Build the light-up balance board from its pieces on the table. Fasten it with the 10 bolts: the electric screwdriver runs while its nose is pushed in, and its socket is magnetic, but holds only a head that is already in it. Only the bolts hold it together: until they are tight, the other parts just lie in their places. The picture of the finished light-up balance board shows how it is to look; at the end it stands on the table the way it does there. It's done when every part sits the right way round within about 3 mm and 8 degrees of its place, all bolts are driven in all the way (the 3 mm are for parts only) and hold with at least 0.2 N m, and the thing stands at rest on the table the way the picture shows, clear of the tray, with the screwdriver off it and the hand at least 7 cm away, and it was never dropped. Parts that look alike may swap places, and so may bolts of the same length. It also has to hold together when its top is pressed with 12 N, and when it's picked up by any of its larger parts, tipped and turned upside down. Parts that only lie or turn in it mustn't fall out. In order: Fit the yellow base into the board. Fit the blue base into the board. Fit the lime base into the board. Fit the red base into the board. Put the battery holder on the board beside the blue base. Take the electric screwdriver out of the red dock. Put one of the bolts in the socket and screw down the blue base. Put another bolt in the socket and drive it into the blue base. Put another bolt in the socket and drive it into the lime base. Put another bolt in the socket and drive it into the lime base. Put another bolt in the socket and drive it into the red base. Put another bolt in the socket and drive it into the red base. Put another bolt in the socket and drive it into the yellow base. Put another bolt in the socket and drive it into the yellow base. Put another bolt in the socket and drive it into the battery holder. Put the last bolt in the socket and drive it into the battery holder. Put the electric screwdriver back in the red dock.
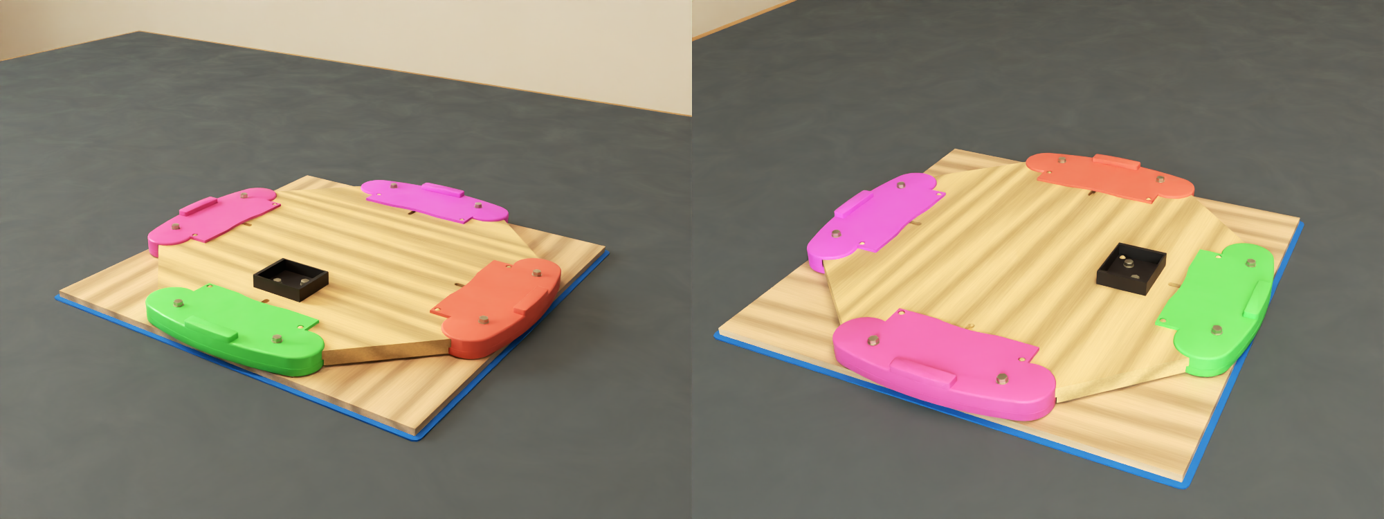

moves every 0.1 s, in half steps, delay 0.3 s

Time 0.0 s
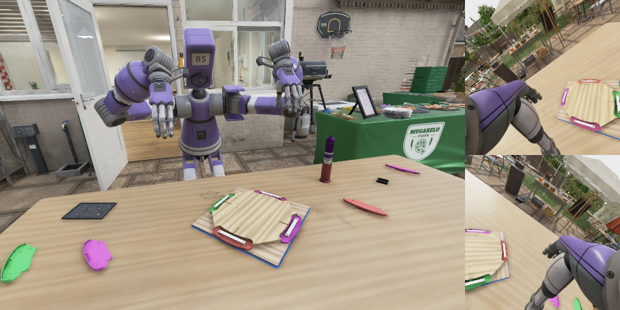C521 R452536408500600499520499402096t515488623i521606624m504606625r487607622e387528452 L549528445499600500480500598096t515512623i521394624m504394625r487393622e573537507

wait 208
R500496500 L500496500
R499482502e493474506 L499482502e499484502
R499464502e492450510 L499466502e497466503
R499448502498500499500e491436512 L499450502498500499500e496452505
R500442500e493430512 L500444500e497446503
R500444500e496432511 L500442500e495444502
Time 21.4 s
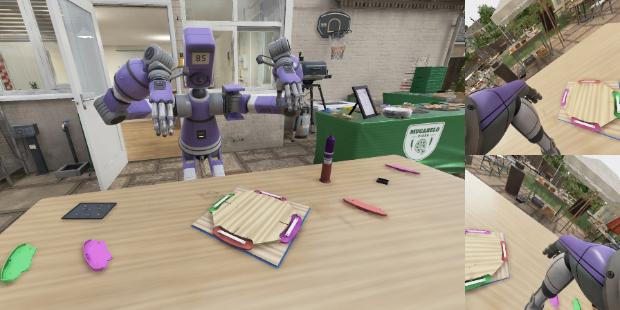C521 R452532408500600499520499402096t515488623i521606624m504606625r487607622e386523453 L549524445499600500480500598096t515512623i521394624m504394625r487393622e572533507

R500448500e498436510 L500446500e495448502
R501458498e499448508 L501458498e495458502
R501476498 L501478498502500501500
R501496498502500501500 L501494498
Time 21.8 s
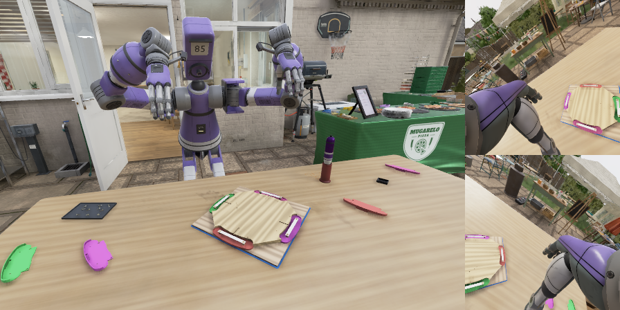C521 R452520408500600499520499402096t515488623i521606624m504606625r487607622e385509455 L548512445499600499480500598096t515512623i521394624m504394625r487393622e572522507

hold
hold
L500498500
hold
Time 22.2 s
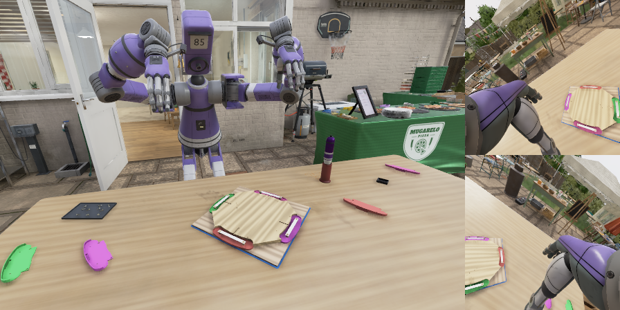C521 R452518408500600500520500402096t515488623i521606624m504606625r487607622e385506456 L549510445499600500480499598096t515512623i521394624m504394625r487393622e571519507

hold
hold
hold
hold
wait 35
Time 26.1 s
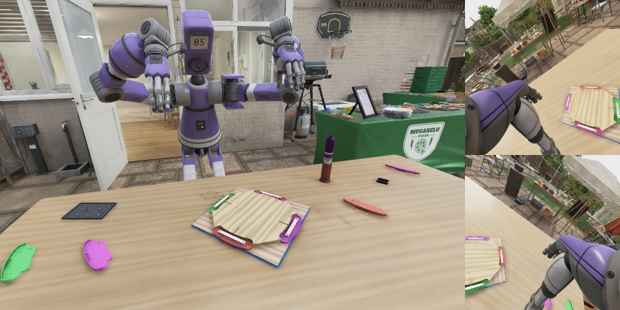C521 R452517408500600500520500402096t515488623i521606624m504606625r487607622e385506456 L549510445499600500480500598096t515512623i521394624m504394625r487393622e571519507

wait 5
B503502500
B509508500
B517515500
B525521500
B533526500
B538531500
B541534500
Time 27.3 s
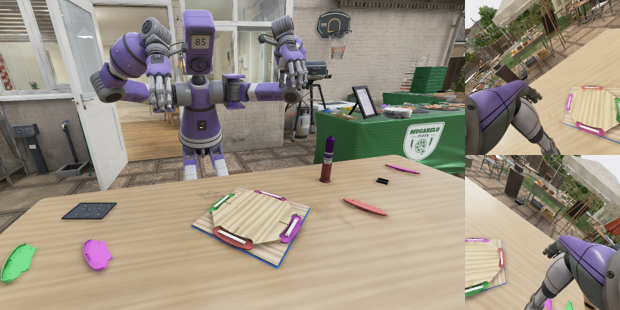C521 R457517404500600499520499402096t515488623i521606624m504606625r487607622e392506451 L553509442499600500480500598096t515512623i521394624m504394625r487393622e577519502

B543535501
B544536501
B544536500
B541534500
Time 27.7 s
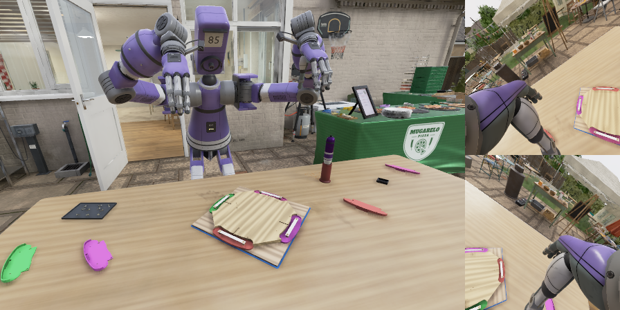C521 R473517391500600500520500402096t515488623i521606624m504606625r487607622e408506437 L569510428499600500480500598096t515512623i521394624m504394625r487393622e594519489

B538531500
B532526500
B525521500
B518515500
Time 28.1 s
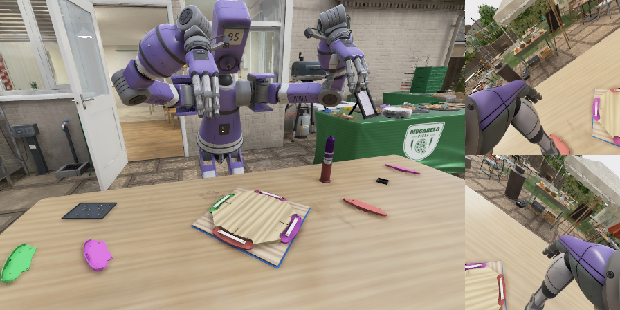C521 R491517376500600500520500402096t515488623i521606624m504606625r487607622e426506423 L588510414499600500480499598096t515512623i521394624m504394625r487393622e612519475

B510509500
hold
hold
hold
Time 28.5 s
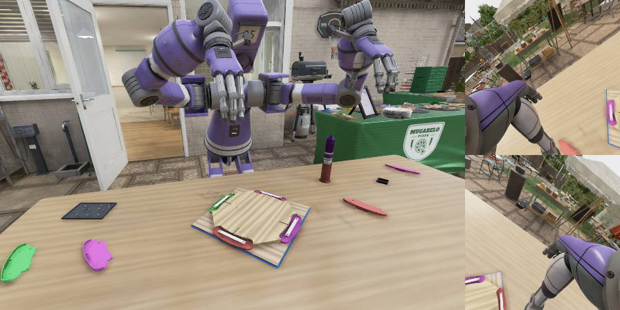C521 R502517368499600500520500402096t515488623i521606624m504606625r487607622e435506416 L598510406499600500480499598096t515512623i521394624m504394625r487393622e620519468

hold
hold
hold
hold
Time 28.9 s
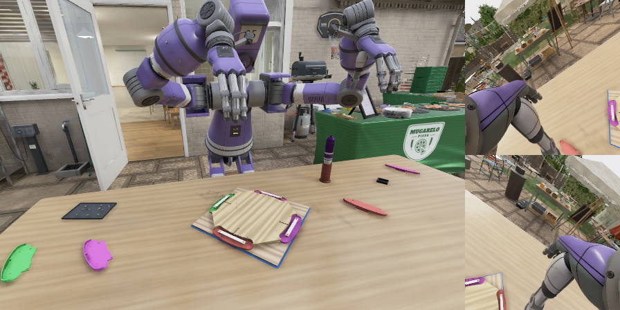C521 R501517369500600499520500402096t515488623i521606624m504606625r487607622e434506416 L597509406499600500480500598096t515512623i521394624m504394625r487393622e620519468

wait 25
Li498500500m500512501r500507501
Li496500500m500543488r500533498
Li495500500m501559464r502561474
Lm502545454r502555453
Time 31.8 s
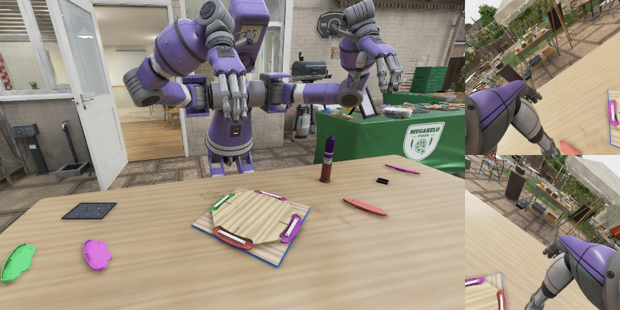C521 R502517369500600500520500402096t515488623i521606624m504606625r487607622e435506416 L598510406499600500480500598096t515512623i521394624m504394625r487393622e620519468

Li498500500m502521465r505531450
Lm501505485r502508472
Lm501502493
Lm500500495r500500495
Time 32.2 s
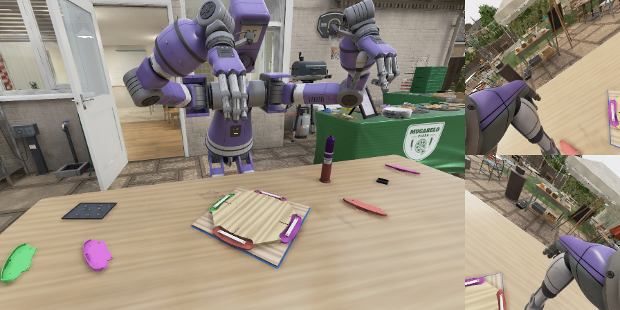C521 R502517369500600500520500402096t515488623i521606624m504606625r487607622e435506416 L598510406499600500480500598072t515512623i516396624m505454586r490457587e620519468

hold
hold
hold
hold
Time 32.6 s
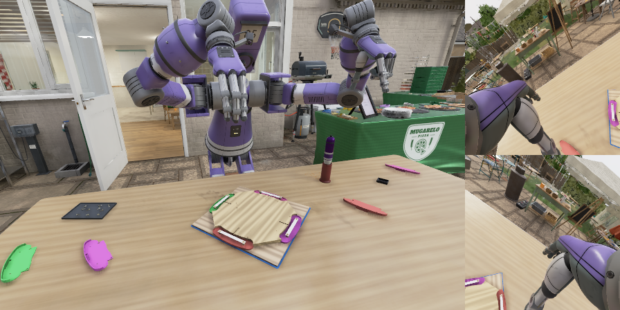C521 R502517369500600500520500402096t515488623i521606624m504606625r487607622e435506416 L598510406499600500480500598072t515512623i516395624m506457575r490460568e620519468

hold
Lt500499500i500501500
L507506505500496500500t500494502i500506502e508500514
L518516513500490500500t500488501i500511501e520498533
L537534527500478500500t500486500i499515499e534498564
L555550540500468500500t500489498i500512496e543498591
L568560551500460500500t500491493i500510489e542500605
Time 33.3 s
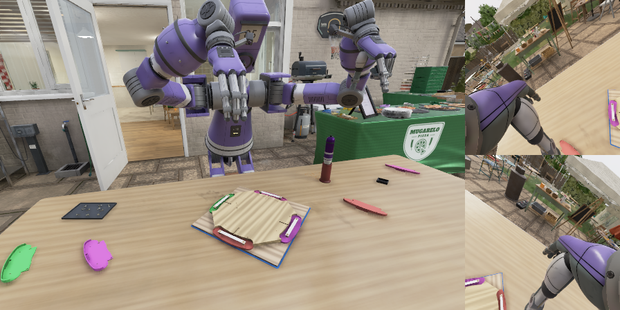C521 R501517368500600500520500402096t515488623i521606624m504606625r487607622e435505416 L598510406499600500479500598069t515511623i516396624m506456574r490460566e620519469

L571566555502458501500t500489487i501511484
L572564553499456502500t501489485i501511487
L573568551500456500500t501490488i501510493
L573566549500458500500t501488494i501510498
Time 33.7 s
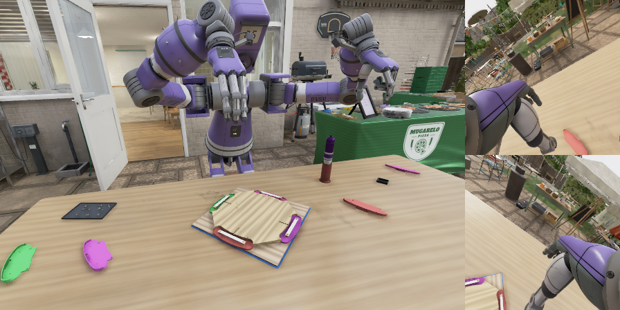C521 R502517369500600500520500402096t515488623i521606624m504606625r487607622e435506416 L610521415499600500456499590042t515493621i516416618m506456574r490460566e629520490

L572562548502460501500i501511500
L573562551502458501500t501489499i501511500
L570562552500456500500i501505500
L572564553500456500500i501505500
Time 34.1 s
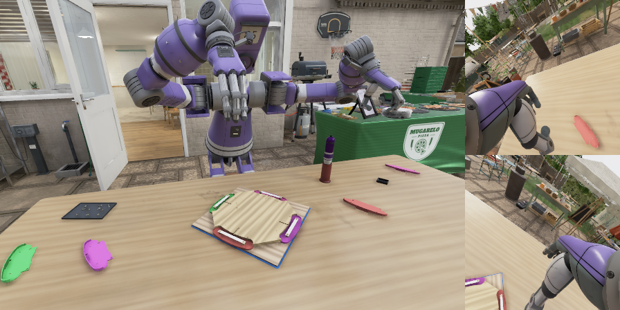C521 R502517369500600500520500402096t515488623i521606624m504606625r487607622e435506416 L625535425499600500431499572021t517479607i517430608m506456574r490460566e632521508

L574564553500458500500t500495500
L574562553500458500500t499504500i500504499r500500499
L574562553501458498500t500500499i501506497m500500497r500500497
L575566556501456498500t500496497i501508496
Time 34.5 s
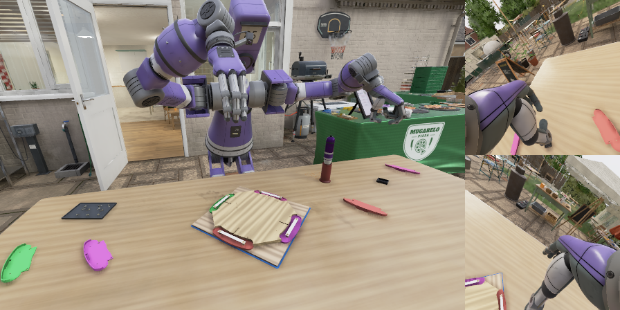C521 R502517369500600500520500402096t515488623i521606624m504606625r487607622e435506416 L638546435498600500414498550008t518470606i518437608m506457574r490460566e631519519

L578570559500454500500t501493497i501507496m500500497r500500497
L577570561500454500500t501494498i501504498m500500497r500500497
L572568559500456500500t500500502i499493503m500500502r500500503
L571566555500458500500t500502503
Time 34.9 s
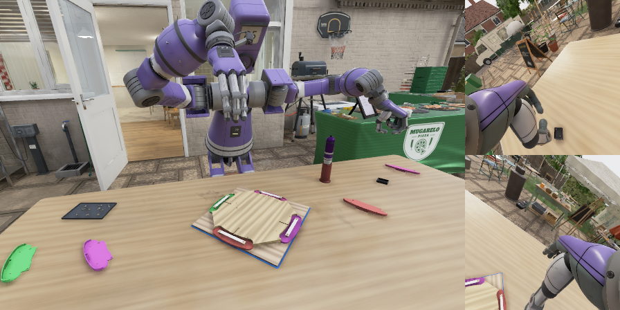C521 R501517368500600500520500402096t515488623i521606624m504606625r487607622e435506416 L655561448498600500402498518001t517467605i519445605m506457571r490460564e629514529

L573564555500458500500m500501503
L573564555502456501500m500500502
L568562551501458498500
L568566551501458498500
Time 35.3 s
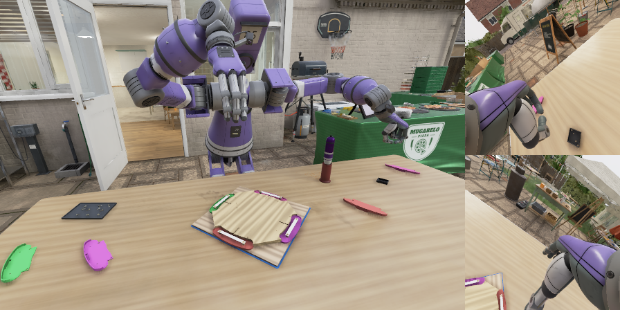C521 R501517369500600499520500402096t515488623i521606624m504606625r487607622e435506416 L671575460497600499401497486002t518466606i519440607m506457573r490460566e628514529

L570566554500458500500
L570564552500458500500
L565558548501462498500
L552546537501470498500
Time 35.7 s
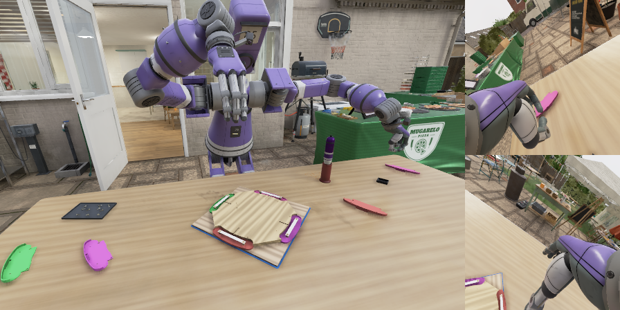C521 R502517369500600499520500402096t515488623i521606624m504606625r487607622e435506416 L683587470498600499408497461003t518466606i518439607m506457574r490460566e630517526

L534530523500480500500
L515514510500490500500
hold
L501500498
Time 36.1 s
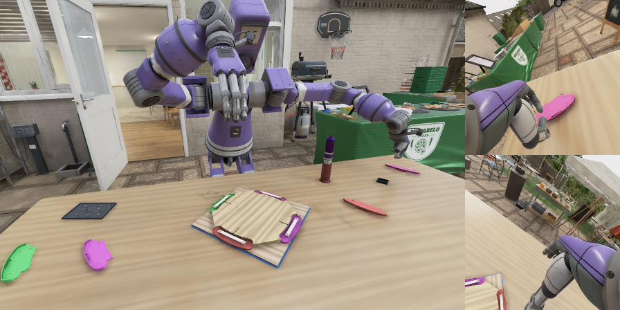C521 R502517368500600499520500402096t515488623i521606624m504606625r487607622e435506416 L697600480497600498423497436003t518466606i518439608m506457574r490460566e631525517

hold
hold
L500500500
hold
hold
